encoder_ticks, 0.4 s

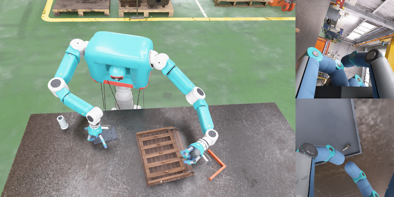R joints 81 20 -74 75 70 -87 102, 517 -38 27, 15 -9 -98, 85 -50 17, 6, tips 0 -10 111, 96 0 108, 0 10 111, -94 0 111. L joints 33 60 -13 57 -31 52 -23, 629 489 185, 78 -63 -1, 58 70 41, 0, tips 0 3 115, 6 0 78, 0 -11 77, -8 0 77. Torso joints 361. Base. Camera 1047 340 1105, -65 -8 -76, -18 98 4
2966,2277,1203,2905,2842,1060,3203,6,0,-10,111,96,0,108,0,10,111,-94,0,111,2423,2732,1902,2692,1694,2645,1785,0,0,3,115,6,0,78,0,-11,77,-8,0,77,361,0,0,2048

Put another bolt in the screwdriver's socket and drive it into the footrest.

2965,2277,1203,2906,2842,1060,3203,7,0,-9,111,96,0,108,0,10,111,-97,0,108,2423,2752,1901,2715,1696,2635,1810,2,0,3,115,1,0,18,1,-23,16,-22,-1,17,361,0,0,2048
